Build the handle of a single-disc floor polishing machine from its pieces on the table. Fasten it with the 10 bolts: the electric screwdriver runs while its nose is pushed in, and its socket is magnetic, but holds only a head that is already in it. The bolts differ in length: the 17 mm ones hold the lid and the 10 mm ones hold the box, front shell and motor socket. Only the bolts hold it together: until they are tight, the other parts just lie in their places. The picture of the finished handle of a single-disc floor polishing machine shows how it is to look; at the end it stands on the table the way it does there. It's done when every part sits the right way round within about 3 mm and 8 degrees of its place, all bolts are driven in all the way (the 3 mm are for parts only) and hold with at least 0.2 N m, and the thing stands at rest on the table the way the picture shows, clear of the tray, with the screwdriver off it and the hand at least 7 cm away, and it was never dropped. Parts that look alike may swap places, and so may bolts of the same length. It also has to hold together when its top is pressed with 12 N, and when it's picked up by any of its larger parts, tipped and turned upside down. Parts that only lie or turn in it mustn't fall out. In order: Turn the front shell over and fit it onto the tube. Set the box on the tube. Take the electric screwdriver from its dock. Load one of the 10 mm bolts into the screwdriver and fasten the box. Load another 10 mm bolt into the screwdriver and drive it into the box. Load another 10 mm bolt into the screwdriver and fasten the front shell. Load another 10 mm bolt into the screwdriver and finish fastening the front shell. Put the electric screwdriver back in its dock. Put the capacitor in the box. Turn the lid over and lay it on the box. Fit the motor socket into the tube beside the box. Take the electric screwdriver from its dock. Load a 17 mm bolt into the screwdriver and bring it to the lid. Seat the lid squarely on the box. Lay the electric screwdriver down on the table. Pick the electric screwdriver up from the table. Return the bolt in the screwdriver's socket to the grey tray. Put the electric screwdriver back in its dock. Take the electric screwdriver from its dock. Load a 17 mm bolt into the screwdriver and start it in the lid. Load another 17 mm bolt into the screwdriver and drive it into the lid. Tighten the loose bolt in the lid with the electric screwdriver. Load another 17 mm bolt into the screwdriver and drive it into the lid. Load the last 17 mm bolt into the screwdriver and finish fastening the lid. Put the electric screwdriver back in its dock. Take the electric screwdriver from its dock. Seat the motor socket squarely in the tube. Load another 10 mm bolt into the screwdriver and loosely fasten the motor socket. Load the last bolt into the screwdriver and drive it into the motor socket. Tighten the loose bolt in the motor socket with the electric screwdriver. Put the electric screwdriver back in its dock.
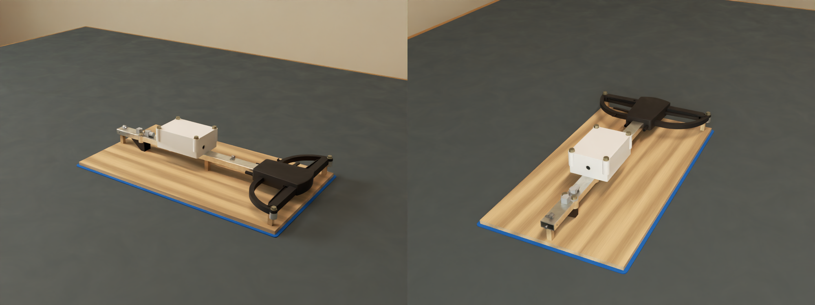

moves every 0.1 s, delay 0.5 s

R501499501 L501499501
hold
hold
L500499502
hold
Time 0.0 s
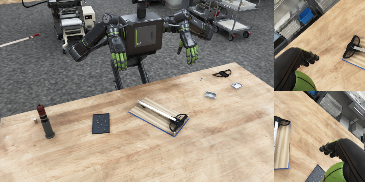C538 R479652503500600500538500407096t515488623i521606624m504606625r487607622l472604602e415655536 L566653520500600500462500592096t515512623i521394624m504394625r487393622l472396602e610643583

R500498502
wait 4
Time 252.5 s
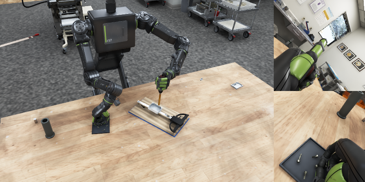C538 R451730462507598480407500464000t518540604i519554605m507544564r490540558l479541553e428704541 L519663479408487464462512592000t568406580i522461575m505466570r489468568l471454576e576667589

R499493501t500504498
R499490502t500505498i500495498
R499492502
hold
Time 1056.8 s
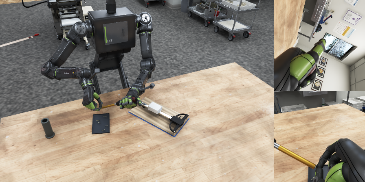C538 R452703465561577479476493403000t518540606i519553607m507545563r490543556l478542551e365688538 L487667450457424451486452587000t566405579i521458579m505464573r489464572l471450578e519696569

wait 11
R501500501i500497498
Rt500501499i500499499 L501497501
R500499502t500499500i500501500 L502497501500499500500
R499499502t500497500i500503500 L503496501
R499499502t500495501i500504500 L504495501m500499495r500500496e506497497
R499499501t500497500 L506494501500500500500
R499499501i500503500m500499502r500499502l500499501 L508495503500500498500
R500499502t500499500m500499506r500499504l501498503 L512495507500499494500i500501496
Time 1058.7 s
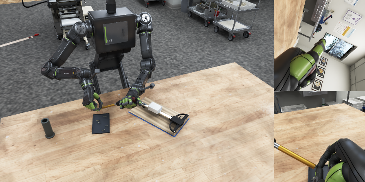C538 R452703465561577479476493403000t518540605i519553607m507545563r490543556l478542551e365688538 L487667450457424451486452587000t566405579i521458579m505464573r489464572l471450578e519696569

R502499502i499502501m500498507r501497504l501498506 L515494513499499489500m500499495l500501499
R509499503500499501500m500499507r500499506l500500504 L520493517499498484500
R517499505499497503500m499500505l500500502 L523494520498498481500
R525500507499496504500m500500502r500501503l500500502 L525494521497499481500m500499495l501501498
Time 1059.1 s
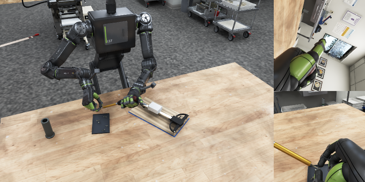C538 R452703466561577479476493403000t518536606i519557607m507545563r490542556l478541551e365688538 L489665451457425451485452587000t566405579i521458579m505464572r489464571l471450578e522696569

R531501509499495505500m500500502r500500502 L525492521497499480500i500500496
R535500510499494505500m500500502r500500502l500500502 L524491521497499480500
R536499509499494505500r500500502e528505486 L522491522496500480500
R535499509499494505500t499500501 L522491522495501480500m500499495
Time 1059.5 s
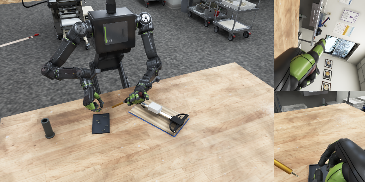C538 R456704467559578480479492403001t518535606i518559608m506543572r490540563l478540557e367689537 L498664458440437451471460587000t566405579i521458578m505464572r489465571l470450578e534697574

R535499510499494505500l501499501 L522492521495502480500
R535500509499494505500 L522493521495502481500
R535500509499494504500 L522494521494502481500
R535500509499494504500 L521494520494503481500
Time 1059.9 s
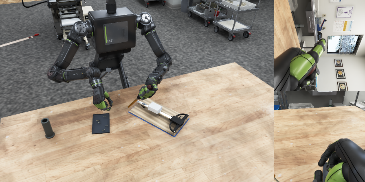C538 R469705470555582484486490401001t518535606i518559608m506543574r490540565l478540559e379692532 L506662466426452452461472588000t566405579i521458578m505464572r489465571l471451577e552692581

R536500509499494505500e531497490 L520493519494504482500r500500496
R536500509499494505500 L516496516496503485500
R535500509499494504500 L511501512497502489500
R533500508499494504500 L506503506498502493500m500499495
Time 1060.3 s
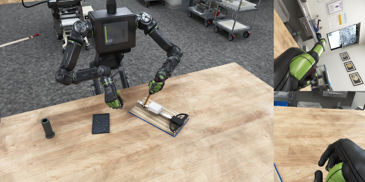C538 R486705474550586488497488401002t517535607i518559608m506543574r490540566l479539560e392694527 L516661476413474457458493590000t566405579i521458578m505464572r489465571l471451577e569681588

R531499506500494504500 L502503502
R525499505500495503500 L499502501
R516498504500497502500 L498501501500500499500
R507498503
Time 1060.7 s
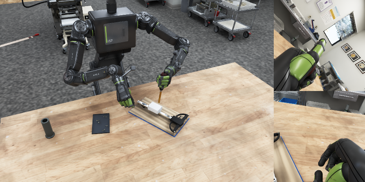C538 R500706478545589491506486401002t517535607i518559608m506543574r490540566l479539560e405693524 L522661481408488462461505592000t566405579i521459578m505465571r489465571l471451577e578669594

R502498502
hold
hold
hold
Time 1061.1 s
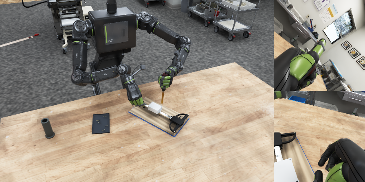C538 R511706480541591494514487402002t517535607i518559608m506543574r490540566l479539560e416691523 L523662482408490463462507592000t566405579i521459578m505465571r489465571l471451577e579669594

hold
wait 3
L499498501500500499500
hold
hold
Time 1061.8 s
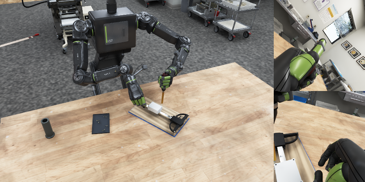C538 R512706480541591494514487402002t517535607i518559608m506543574r490540566l479539560e416691523 L523662482408490463462507592000t566405579i521459578m505465571r489465571l471451577e579669594

hold
hold
hold
hold
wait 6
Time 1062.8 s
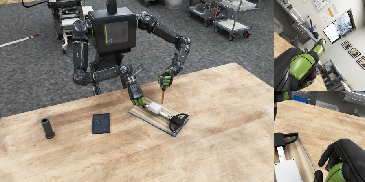C538 R512706480541591494514487402002t517535607i518559608m506543574r490540566l479539560e416691523 L523662482408491463462507592000t566405579i521459578m505465571r489465571l471451577e579668594

hold
hold
hold
hold
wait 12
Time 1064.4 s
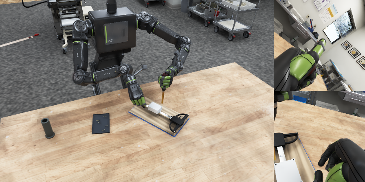C538 R512706480541591494514487402002t517535607i518559608m506543574r490540566l479539560e416691523 L523662482408491463462507592000t566405579i521459578m505465571r489465571l471451577e579668594

hold
hold
hold
hold
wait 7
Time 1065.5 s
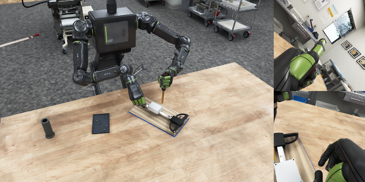C538 R512706480541591494514487402002t517535607i518559608m506543574r490540566l479539560e416691523 L523662482408491463462507592000t566405579i521459578m505465571r489465571l471451577e579668594

hold
hold
hold
hold
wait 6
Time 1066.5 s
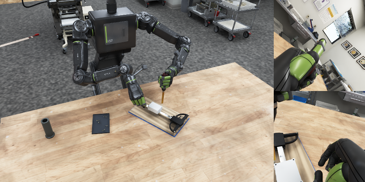C538 R512706480541591494514487402002t517535607i518559608m506543574r490540566l479539560e416691523 L523662482408491463462507592000t566405579i521459578m505465571r489465571l471451577e579668594

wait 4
L498499500
L498500499
L498501499
L498501499
hold
hold
hold
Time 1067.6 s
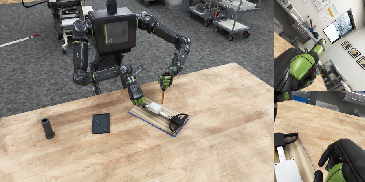C538 R512706480541591494514487402002t517535607i518559608m506543574r490540566l479539560e416691523 L523663481408490463462508592000t566405579i521459578m505465571r489465571l471451577e578669594

hold
hold
hold
hold
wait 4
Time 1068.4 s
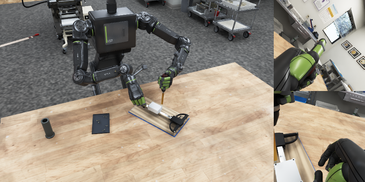C538 R512706480541591494514487402002t517535607i518559608m506543574r490540566l479539560e416691523 L523663481408491463462507592000t566405579i521459578m505465571r489465571l471451577e578669593

hold
L498499502
hold
L498500501
L498501501
L498502501
L499501501
hold
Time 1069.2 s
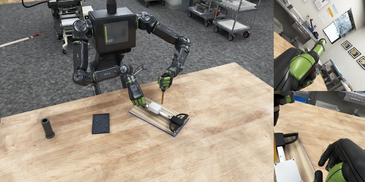C538 R512706480541591494514487402002t517535607i518559608m506543574r490540566l479539560e416691523 L522663481408491463462507592000t566405579i521459578m505465571r489465571l471451577e578669594

hold
hold
hold
hold
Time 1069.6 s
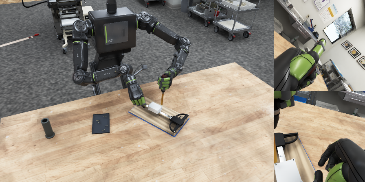C538 R512706480541591494514487402002t517535607i518559608m506543574r490540566l479539560e416691523 L522665481408491463462507592000t566405579i521459578m505465571r489465571l471451577e578670594

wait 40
L498499501
hold
L498500501
L499500501
L499501501
L499501501
L498502501
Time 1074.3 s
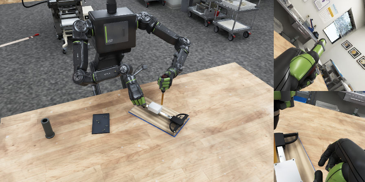C538 R512706480541591494514487402002t517535607i518559608m506543574r490540566l479539560e416691523 L522665481408491463462507592000t566405579i521459578m505465571r489465571l471451577e578670594

L498502501
hold
hold
hold
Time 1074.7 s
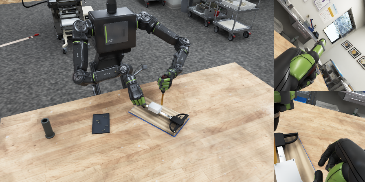C538 R512706480541591494514487402002t517535607i518559608m506543574r490540566l479539560e416691523 L522666481408491463462508592000t566405579i521459578m505465571r489465571l471451577e578671594

hold
hold
hold
hold
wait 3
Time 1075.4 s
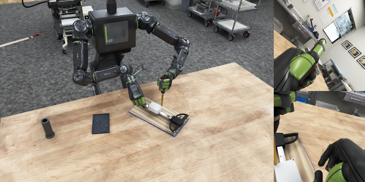C538 R512706480541591494514487402002t517535607i518559608m506543574r490540566l479539560e416691523 L522667482408491463462508592000t566405579i521459578m505465571r489465571l471451577e577671594

hold
hold
hold
hold
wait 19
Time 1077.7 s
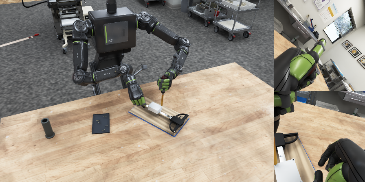C538 R512706480541591494514487402002t517535607i518559608m506543574r490540566l479539560e416691523 L522667482408491463462508592000t566405579i521459578m505465571r489465571l471451577e577671594

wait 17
L500498500
L500497500
L500498500
L499499501
L499500501
L499501501
hold
hold
hold
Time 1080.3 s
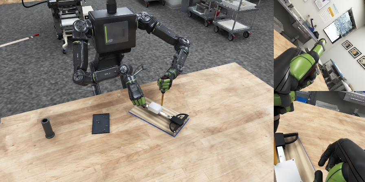C538 R512706480541591494514487402002t517535607i518559608m506543574r490540566l479539560e416691523 L522667481408491463462508592000t566405579i521459578m505465571r489465571l471451577e577671594

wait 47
L500502501
L500504501
L500505500
L500505500
Lm500499495
hold
hold
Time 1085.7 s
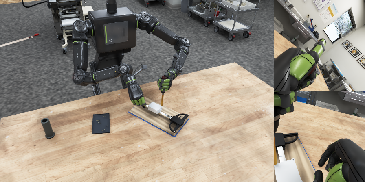C538 R512706480541591494514487402002t517535607i518559608m506543574r490540566l479539560e416691523 L522667482408491463462508592000t566405579i521459578m505465571r489465571l471451577e577671594

hold
hold
hold
hold
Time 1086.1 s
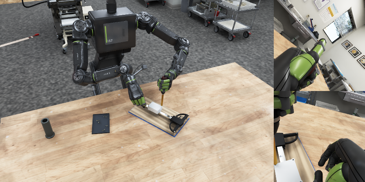C538 R511706480541591494514487402002t517535607i518559608m506543574r490540566l479539560e416691523 L522667481408491463462508592000t566405579i521459578m505465571r489465571l471451577e577671594

hold
hold
hold
hold
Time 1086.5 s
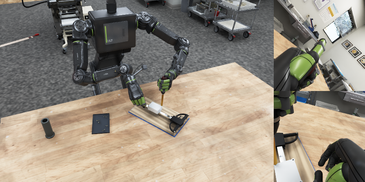C538 R511706480541591494514487402002t517535607i518559608m506543574r490540566l479539560e416691523 L522667481408491463462508592000t566405579i521459578m505465571r489465571l471451577e577671594

hold
hold
hold
hold
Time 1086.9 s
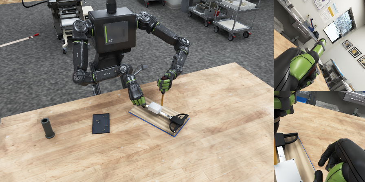C538 R511706480541591494514487402002t517535607i518559608m506543574r490540566l479539560e416691523 L522668481408491463462508592000t566405579i521459578m505465571r489465571l471451577e577671594

hold
hold
hold
L500500501
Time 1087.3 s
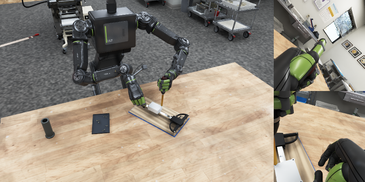C538 R511706480541591494514487402002t517535607i518559608m506543574r490540566l479539560e416691523 L522668481408491463462508592000t566405579i521459578m505465571r489465571l471451577e577671594

L500487501
L500476501
L500477501i501500496
L498490502l500501499
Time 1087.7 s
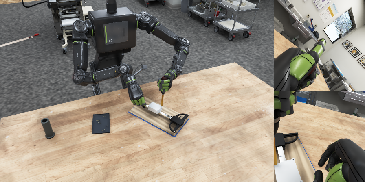C538 R511706480541591494514487402002t517535607i518559608m506543574r490540566l479539560e416691523 L522668481408491463462508592000t566405579i521459578m505465571r489465571l471451577e577671594

hold
hold
Li500500496l500501498
Lr500499496
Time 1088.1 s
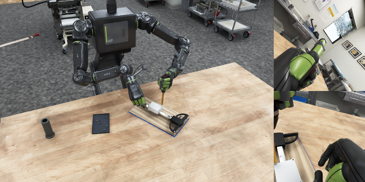C538 R512706480541591494514487402002t517535607i518559608m506543574r490540566l479539560e416691523 L523662481408491463462508592000t566405579i521459578m505465571r489465570l471451577e579668594

hold
hold
hold
Lm500499495
hold
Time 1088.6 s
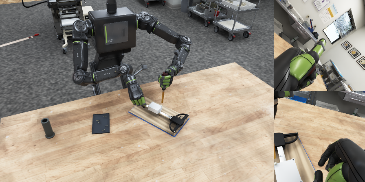C538 R512706480541591494514487402002t517535607i518559608m506543574r490540566l479539560e416691523 L523661481408491463462508592000t566405579i522459578m505465571r489466570l471452577e579668594

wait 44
R496498499499499500500
R491496498e492496495
R482496494500498501500
R470497487500496502500
R460500481499494504500t500501499i500498499
R455503478499493504500t501504498i501496498m500500498r500500498l500501498
R452506475499493505500i501495498m500500497r500500497l501500497
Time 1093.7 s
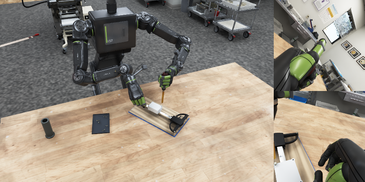C538 R511706480541591493515486402002t517535607i518559608m506543574r490540566l479539560e415690522 L523661481408490463462507592000t566405579i522459578m505465571r489466570l471452577e579668594

R452506475499492505500t501504498m500500497r500500497l501500497e459485499 L499499501
R453506476499492505500t500498501i500502501m500500502r500500502l500500502
R453506475499492505500i499503502m500500502r500500502l500500502
R453507476499492504500m500500502r500500502
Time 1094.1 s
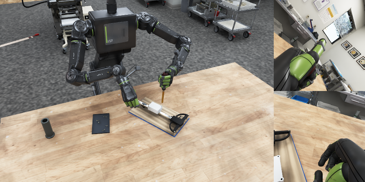C538 R498706473538593495522486403001t517535606i518559608m506543574r490540566l479539560e401688520 L523661481408491463462507592000t566405579i522459578m505465571r489466570l471452577e579668594

R454506477499492504500m500501501r500500501l500500501
R459508480500493504500
R467509484500495503500
R479510490500497502500
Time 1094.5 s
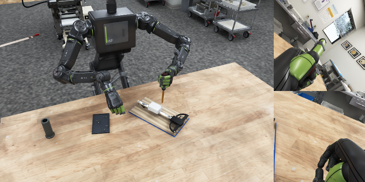C538 R477709462531595498534487407000t518538605i519556607m506543573r490540565l479539558e384682520 L523661481408491463462508592000t566405579i522459578m505465571r489466570l471452577e579668594

R490509496
R498506500499499501500
R500502501
hold
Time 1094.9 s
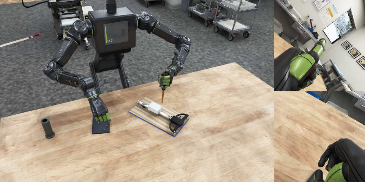C538 R457713452525597500545489411000t518536606i518558608m506544574r490540566l479539560e375677522 L523661481408491463462507592000t566405579i522459578m505465571r489466570l471452577e579668594

hold
hold
hold
hold
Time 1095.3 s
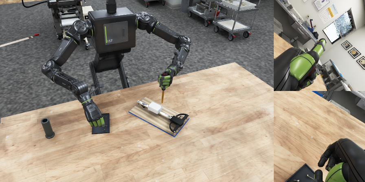C538 R454717451524597500547489412000t518536606i518558608m506544574r490540566l479539560e374677522 L523661481408491463462507592000t566405579i522459578m505465571r489466570l471452577e579668594

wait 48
R500500501
R500504501500501500500
R500509502
R500515503500502500500
R500519503500502500500
R500520502500502500500
R499518501
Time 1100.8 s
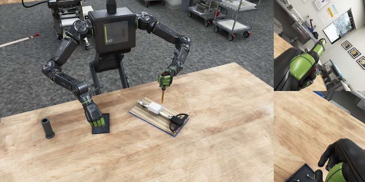C538 R455718450524597500546489412000t518536606i518558608m506544574r490540566l479539560e374677522 L523661481408491463462508592000t566405579i522459578m505465571r489466570l471452577e579668594

R499515501
R500510501500500500500e503501499
R500506501
R500504501
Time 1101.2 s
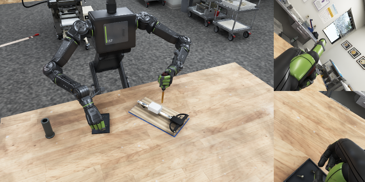C538 R455725451524597500544489411000t518536606i518558608m506544574r490540566l479539560e375681524 L523661481408491463462507592000t566405579i522459578m505465571r489466570l471452577e579668594

hold
R500504501t499499502i500501500
hold
hold
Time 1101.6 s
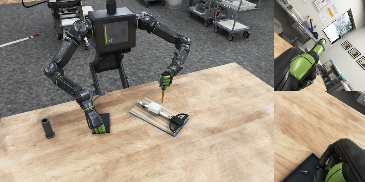C538 R455730451524597500543489411000t518536605i518558608m506544574r490540566l479539560e376681524 L523661482408491463462508592000t566405579i522459578m505465571r489466570l471452577e579668594

hold
Rt500499501
Rt500502500i500497499m500500499r500500499l500500499
Rt501504499i501495498m500500497r500500497l500500497
Rt500505498i501495497l501500497
Ri501496498m500500497r500500497
Rt500502500i500498500m500500497r500500497l501501497
Rm500500497
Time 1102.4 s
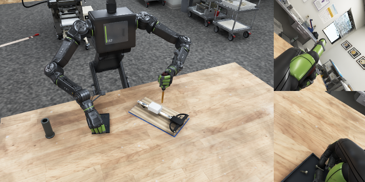C538 R455730451524597500543489411000t518536605i519558607m506544574r490540566l479539560e376682524 L523661482408491463462508592000t566405579i522459578m505465571r489466570l471452577e579668594

Rt500503500i500497500m500500497r500500497l500500498
R499501502t500503499m500500497r500500497l500500498
R499500502i500496499m500500497l500500498
R499499502t500504498i501496498m500500497r500501497l500501498
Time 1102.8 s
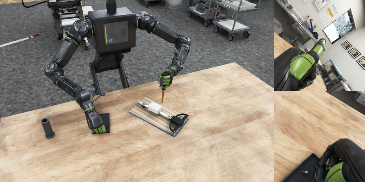C538 R455730451524597500543489411000t518540604i519554605m507544570r490540563l479539557e376682524 L523661481408491463462508592000t566405579i522459578m505465571r489466570l471452577e579668594

R499497502m500500497
R500495502i501496498m500501498l500501499
R500491501r499501499
R500489501l500501499
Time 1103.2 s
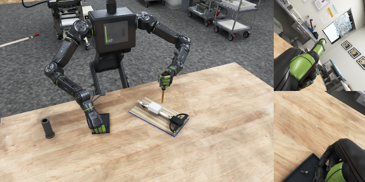C538 R455730451524597500543489411000t518541604i519554606m507544566r490540559l479540553e376682524 L523661481408491463462508592000t566405579i522459578m505465571r489466570l471452577e579668594

R500492501r500501499
Rr500502499
hold
hold
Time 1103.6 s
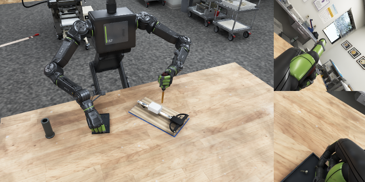C538 R455728451523597500543489411000t518540605i519553607m507545563r490541557l479541551e376681524 L523661481408491463462507592000t566405579i522459578m505465571r489466570l471452577e579668594

hold
hold
hold
hold
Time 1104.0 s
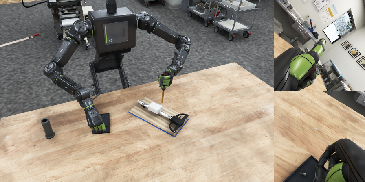C538 R455727451523597500543489411000t518540605i519553607m507545563r490543556l478542551e375681524 L523661481408491463462507592000t566405579i522459578m505465571r489466570l471452577e579668594

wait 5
R500496501 L497499499501500502500
R500491500t501505498 L493500495502499505500
R499484501498502499500 L487501490503498509500
R496478503497504498500 L482501487504497513500
R494472508495507496500 L478503485505497516500
R494468511492510493500 L476504484505497517500r500499496
R493471514490512491500 L476504483505497518500
R493476515489513489500 L476504483505497519500
